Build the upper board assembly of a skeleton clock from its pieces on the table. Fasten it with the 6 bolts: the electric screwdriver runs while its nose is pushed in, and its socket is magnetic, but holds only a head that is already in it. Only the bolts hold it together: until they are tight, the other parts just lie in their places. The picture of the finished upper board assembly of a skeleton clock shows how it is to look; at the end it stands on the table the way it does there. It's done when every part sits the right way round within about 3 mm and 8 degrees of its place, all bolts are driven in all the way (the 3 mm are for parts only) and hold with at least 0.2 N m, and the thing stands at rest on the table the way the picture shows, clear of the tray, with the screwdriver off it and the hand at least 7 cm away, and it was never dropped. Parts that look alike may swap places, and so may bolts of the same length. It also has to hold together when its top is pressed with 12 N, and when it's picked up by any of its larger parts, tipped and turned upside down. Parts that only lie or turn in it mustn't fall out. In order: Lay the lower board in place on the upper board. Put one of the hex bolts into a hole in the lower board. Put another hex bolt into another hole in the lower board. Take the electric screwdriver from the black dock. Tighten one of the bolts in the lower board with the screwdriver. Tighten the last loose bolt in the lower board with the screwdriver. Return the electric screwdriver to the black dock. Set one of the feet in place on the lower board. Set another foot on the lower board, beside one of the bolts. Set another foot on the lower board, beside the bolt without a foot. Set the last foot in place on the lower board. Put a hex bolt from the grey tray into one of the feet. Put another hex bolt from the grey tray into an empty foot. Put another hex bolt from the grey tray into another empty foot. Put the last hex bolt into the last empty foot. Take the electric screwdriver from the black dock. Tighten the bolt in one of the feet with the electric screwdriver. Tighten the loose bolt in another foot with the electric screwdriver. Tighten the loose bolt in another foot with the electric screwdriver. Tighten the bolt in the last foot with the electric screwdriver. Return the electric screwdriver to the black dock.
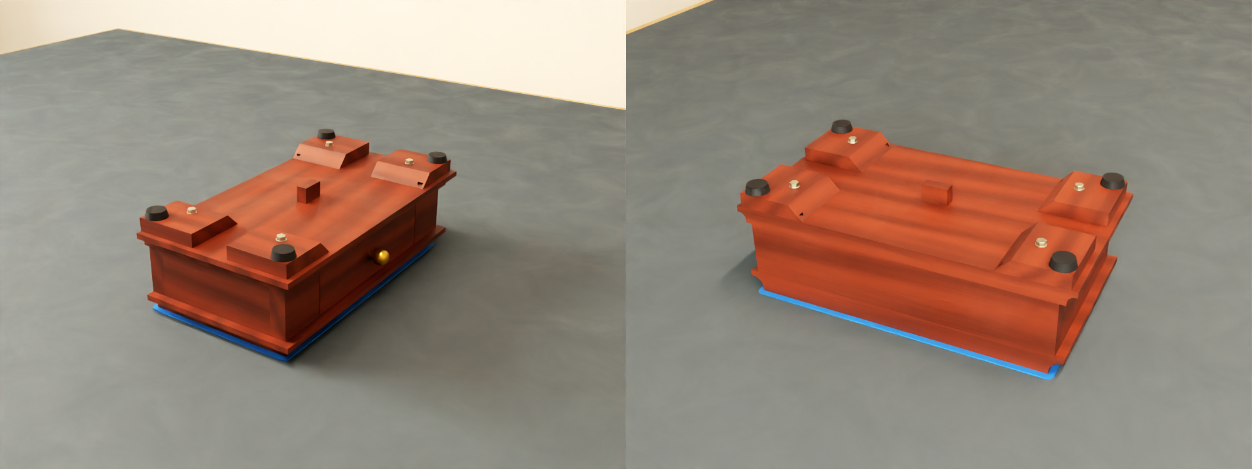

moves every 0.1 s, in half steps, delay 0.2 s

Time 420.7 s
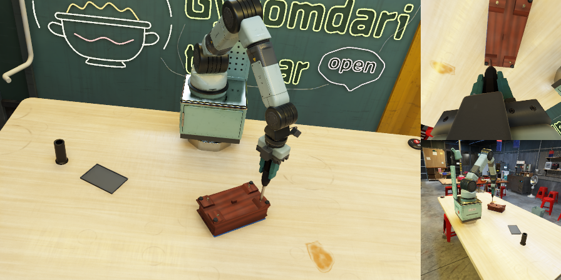C538 R570739519499600501429499571029e537625569

hold
hold
R500508500
hold
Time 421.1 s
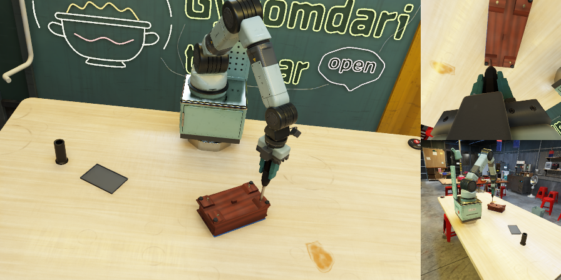C538 R570739519499600501429499571029e537625569

hold
hold
R500508500
hold
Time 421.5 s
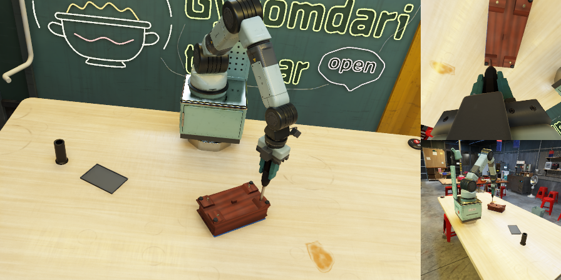C538 R570739519499600501429499571029e537625569

hold
R500508500
hold
hold
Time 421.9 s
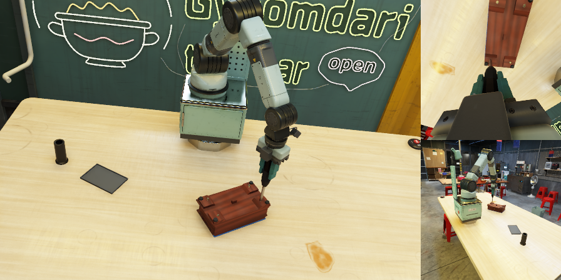C538 R570739519499600501429499571029e537626569

R500508500
hold
hold
R500508500
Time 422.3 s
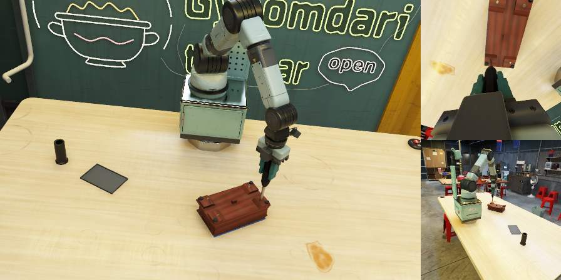C538 R570739519499600501429499571029e537626569

hold
hold
R500508500
hold
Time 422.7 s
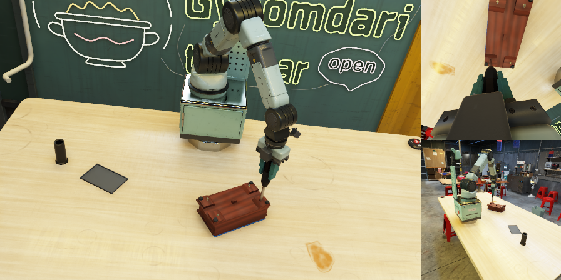C538 R570740519499600501429499571029e537626569

hold
R500508500
hold
hold
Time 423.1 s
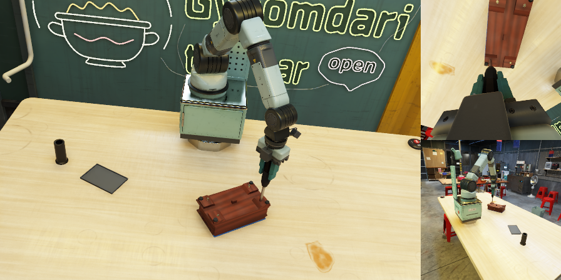C538 R570740519499600501429499571029e537626569

R500508500
hold
hold
R500508500
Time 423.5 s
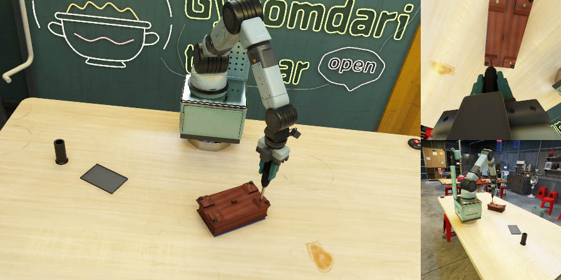C538 R570740519499600501429499571029e537626569

hold
hold
hold
hold
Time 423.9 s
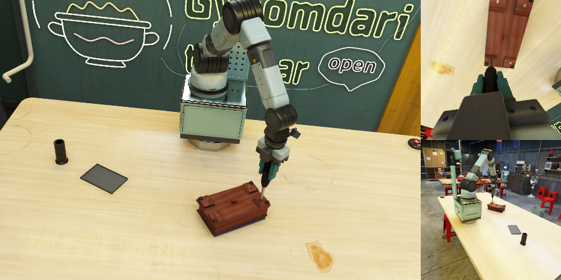C538 R570740519499600501429499571029e537626569

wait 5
R500504500
R500492502
R497478506498500498500
R488462517
R477448532
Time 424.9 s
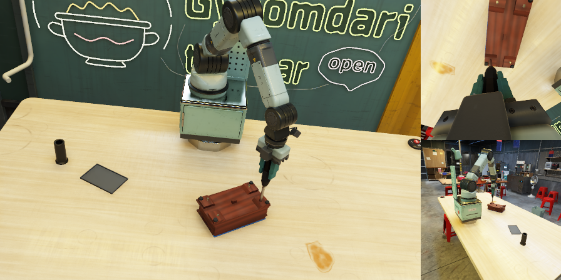C538 R570739519500600500429500571029e537625569

R466456547
R463470555
R467482549
R476490540502498500500
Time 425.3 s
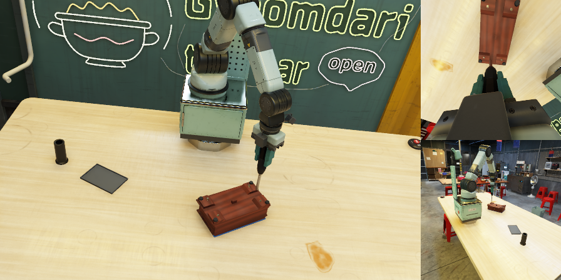C538 R564731526500600500429501571029e533618577

R484500525
R491506513
R497506506500500500500
hold
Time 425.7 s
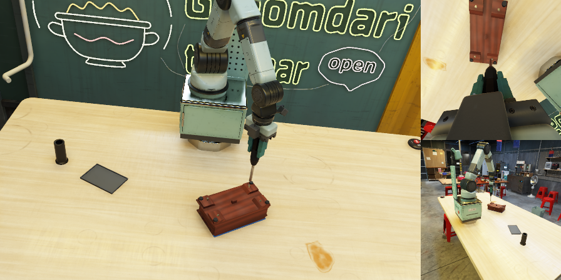C538 R560729533501600500429500570029e530614584

hold
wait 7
R500502502
R504510504
R505518507
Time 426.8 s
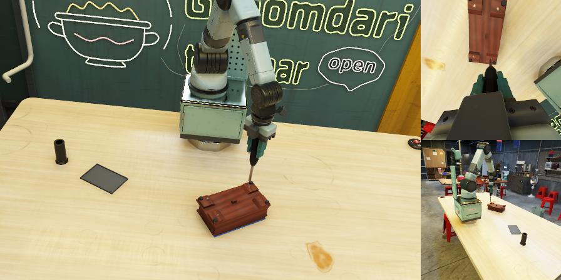C538 R560730534501600500429500570029e530614584

R503520506
R501520506
R502516502
R502510500
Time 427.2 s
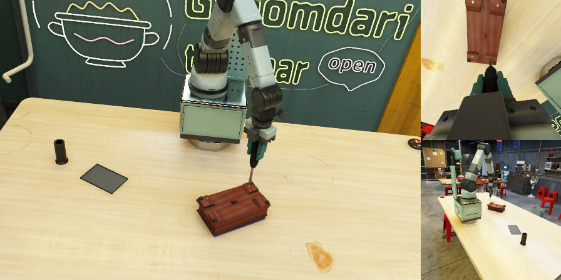C538 R561734535501600500429500570029e531615582

R502504500
hold
hold
hold
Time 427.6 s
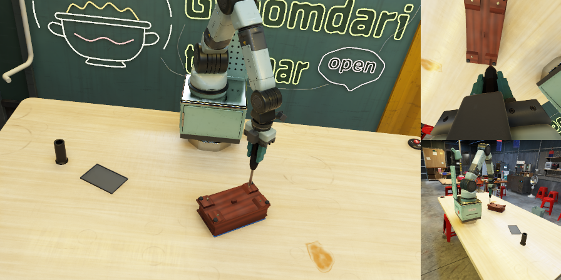C538 R561736535501600500429500570029e532616581

Re508498505
R500500500
R500504500
R500508500
R500508500
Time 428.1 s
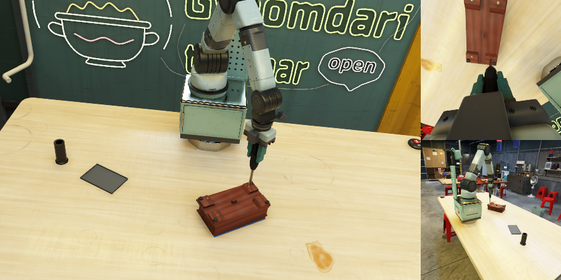C538 R561736535501600500429500570029e533616581

R500510500
hold
hold
hold
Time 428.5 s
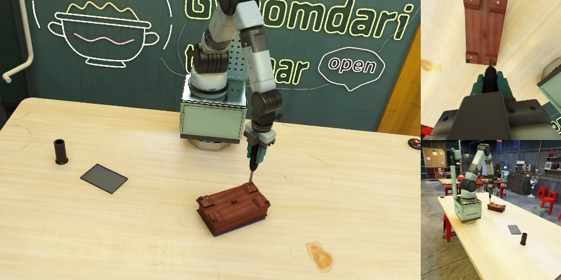C538 R561738535500600500429500570029e533616580

hold
R500506500
hold
R500506500
R500506500
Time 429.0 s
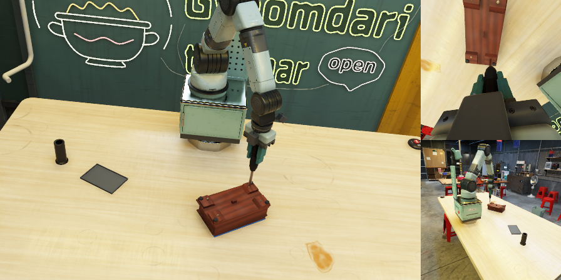C538 R561738535500600501429500570029e533617580

R500508500
hold
hold
hold
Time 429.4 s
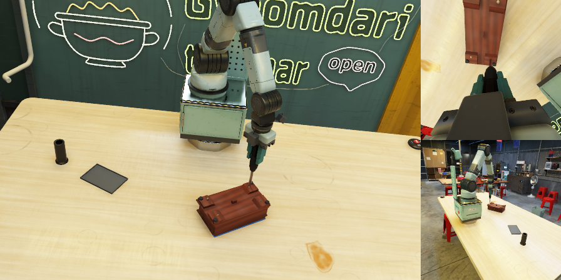C538 R561738535500600501429500570029e534617580

hold
R500508500
hold
hold
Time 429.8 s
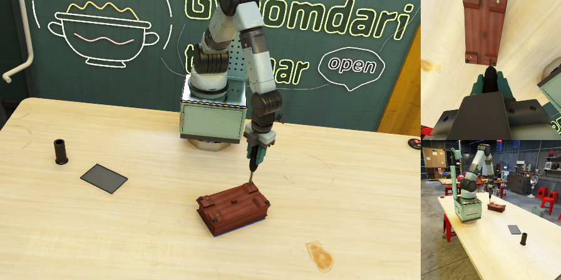C538 R561738535500600501429500570029e534617580

hold
hold
R500508500
hold
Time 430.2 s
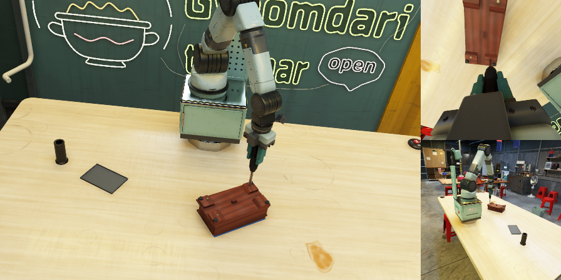C538 R561739535500600500429500570029e534617580

hold
hold
hold
hold
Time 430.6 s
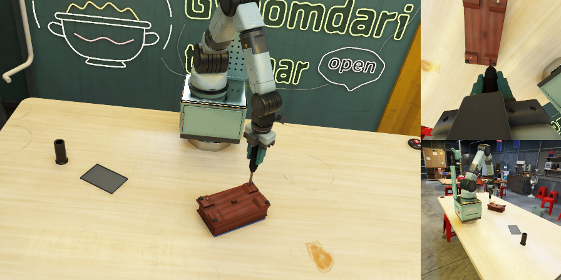C538 R561739535500600500429500570029e534617580

R500508500
hold
hold
hold
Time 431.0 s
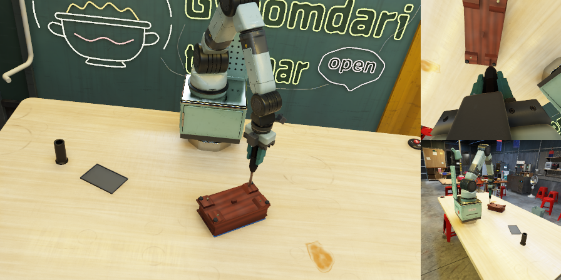C538 R561739535500600501429500570029e534617580

hold
R500508500
hold
hold
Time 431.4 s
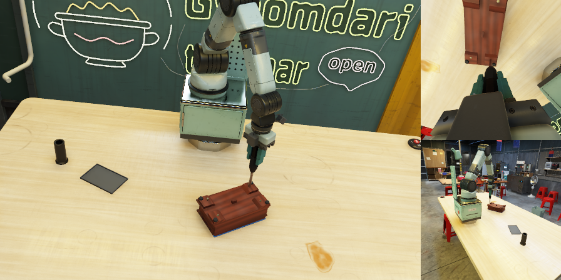C538 R561739535500600501429500570029e534617579

hold
R500508500
hold
hold
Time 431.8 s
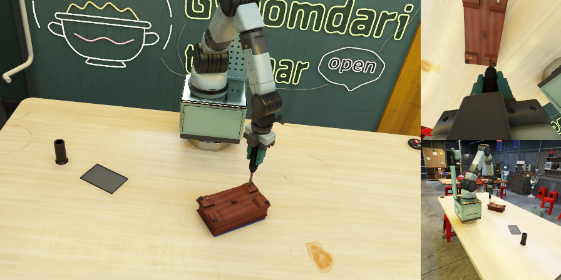C538 R561739535500600501429500570029e534617579

hold
hold
R500508500
hold
